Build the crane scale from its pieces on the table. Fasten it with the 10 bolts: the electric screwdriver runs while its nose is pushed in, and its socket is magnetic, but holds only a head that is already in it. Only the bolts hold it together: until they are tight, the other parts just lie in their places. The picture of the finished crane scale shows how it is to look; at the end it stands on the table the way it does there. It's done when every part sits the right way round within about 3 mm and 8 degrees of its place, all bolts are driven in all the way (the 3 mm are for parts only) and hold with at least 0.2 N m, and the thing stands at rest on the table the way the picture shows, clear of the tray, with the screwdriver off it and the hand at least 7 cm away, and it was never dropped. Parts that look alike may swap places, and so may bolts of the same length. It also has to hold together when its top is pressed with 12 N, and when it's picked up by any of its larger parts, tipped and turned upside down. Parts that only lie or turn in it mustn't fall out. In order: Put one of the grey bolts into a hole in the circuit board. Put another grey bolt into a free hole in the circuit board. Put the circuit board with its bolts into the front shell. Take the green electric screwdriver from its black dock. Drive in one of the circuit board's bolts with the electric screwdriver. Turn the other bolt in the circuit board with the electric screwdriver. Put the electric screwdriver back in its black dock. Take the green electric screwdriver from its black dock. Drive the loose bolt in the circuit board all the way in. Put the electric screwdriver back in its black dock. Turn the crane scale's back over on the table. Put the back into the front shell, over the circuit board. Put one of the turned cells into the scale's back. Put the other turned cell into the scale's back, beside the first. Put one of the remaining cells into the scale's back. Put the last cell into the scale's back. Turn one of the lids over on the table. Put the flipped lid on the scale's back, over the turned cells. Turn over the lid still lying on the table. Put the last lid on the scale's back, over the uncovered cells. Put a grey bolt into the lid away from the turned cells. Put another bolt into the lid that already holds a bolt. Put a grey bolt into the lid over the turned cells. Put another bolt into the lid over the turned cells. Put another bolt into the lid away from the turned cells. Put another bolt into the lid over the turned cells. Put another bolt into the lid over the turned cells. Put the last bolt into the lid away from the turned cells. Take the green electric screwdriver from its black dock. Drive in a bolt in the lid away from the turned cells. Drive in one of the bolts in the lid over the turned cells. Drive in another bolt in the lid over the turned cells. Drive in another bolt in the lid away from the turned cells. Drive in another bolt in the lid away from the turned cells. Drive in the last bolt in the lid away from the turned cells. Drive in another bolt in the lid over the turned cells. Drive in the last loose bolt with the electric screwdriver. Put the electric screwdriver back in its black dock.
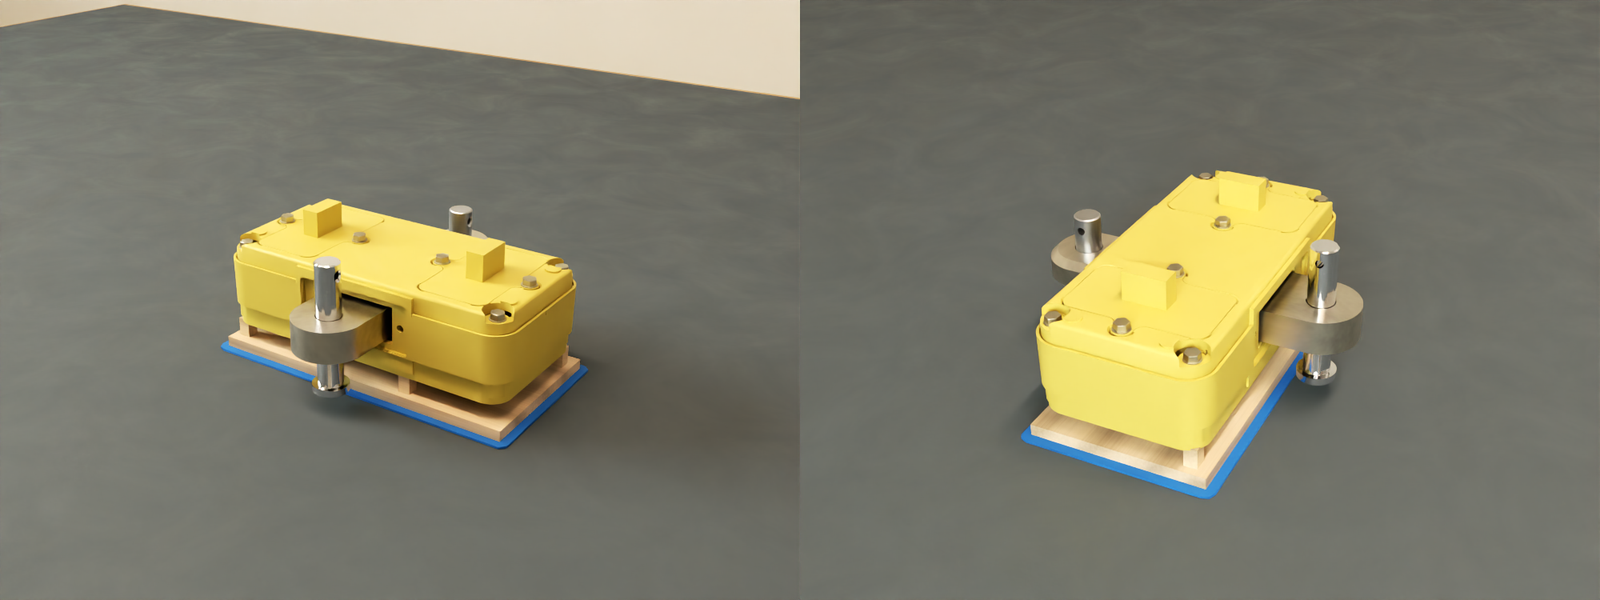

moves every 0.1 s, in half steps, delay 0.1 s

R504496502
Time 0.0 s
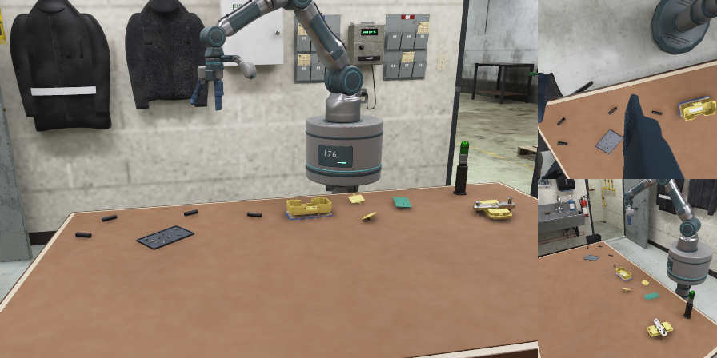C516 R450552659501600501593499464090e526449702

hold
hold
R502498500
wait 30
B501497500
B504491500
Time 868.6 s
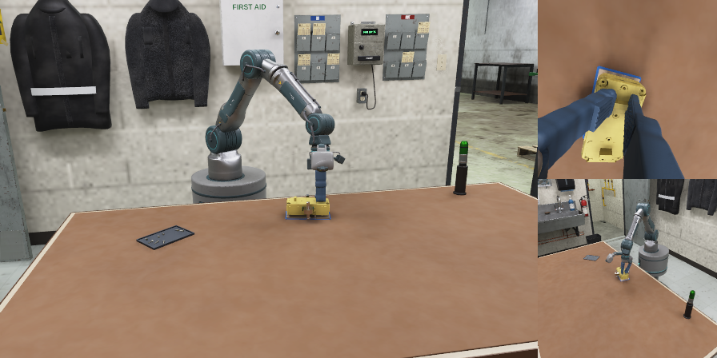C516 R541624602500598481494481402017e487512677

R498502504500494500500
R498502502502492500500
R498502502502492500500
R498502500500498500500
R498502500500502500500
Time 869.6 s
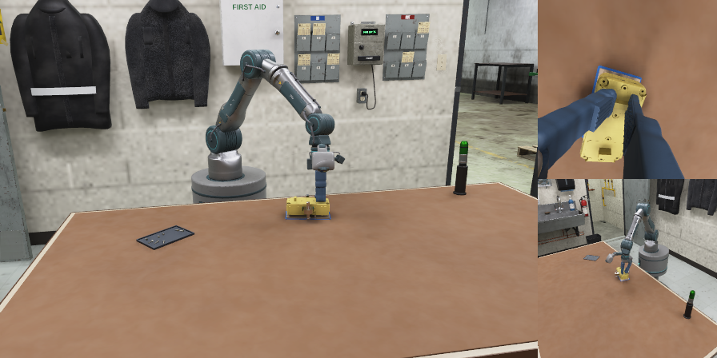C516 R541624602501598481496481402017e487512677

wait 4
R500502500500500500514
R500502500500500500510
hold
hold
hold
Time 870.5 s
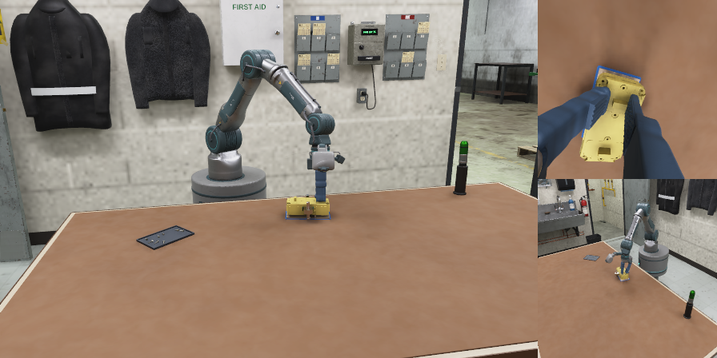C516 R541624601500598481496481402025e487512677

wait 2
R500500502
R500492500
R500476500
R498464500
R498462504
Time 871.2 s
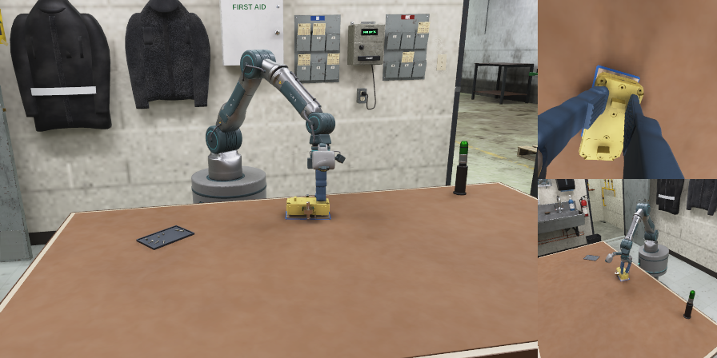C516 R541622601500598481496481402027e487512677

R498470504
hold
hold
hold
R500496502
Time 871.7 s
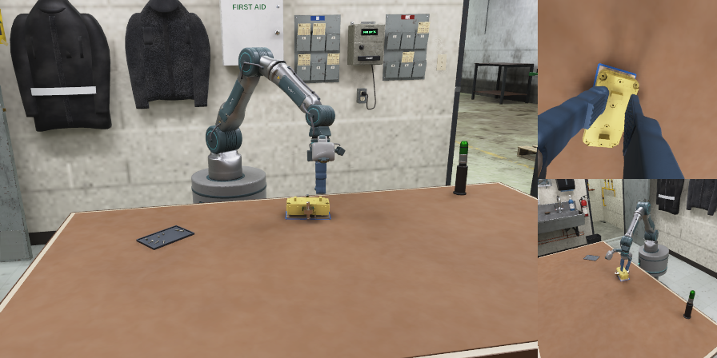C516 R541617601500598481496481402027e485510679

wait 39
R496498502
R486498499
R470500494500498502500
R449502487502494502500
R429502482504492504500
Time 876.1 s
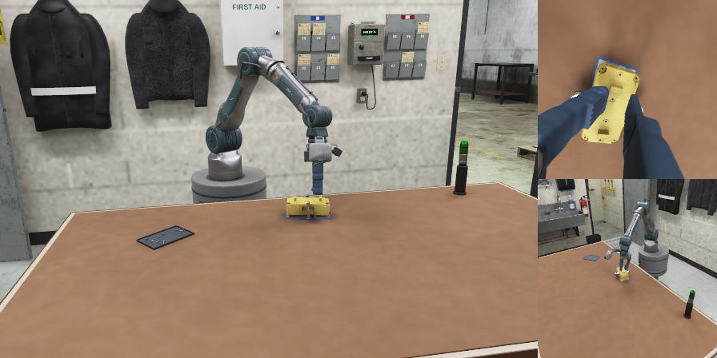C516 R538617600500598481497481402027e484509679

R413504476504492504500
R407506473504490504497
R403506469504490504507
R401504469504490506500
R401504471504490506500
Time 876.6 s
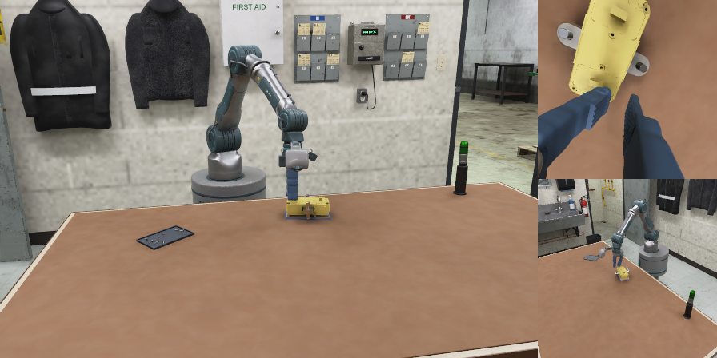C516 R514619593498599485506485401024e475508675

R401504473504490504500
R401504471504490504500
R401502469504490504493
R403502469504490504500
R403502471504490502500
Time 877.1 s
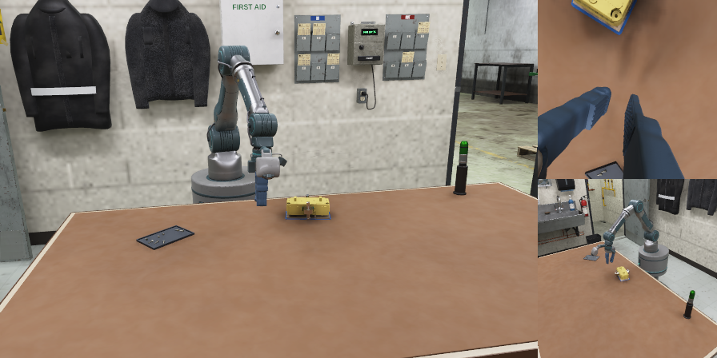C516 R488621584496599489516490402022e466508670

R403502475506490502500
R401502477504490502500
R401502475504488502500
R401502473504488500500
R403504473504490500500
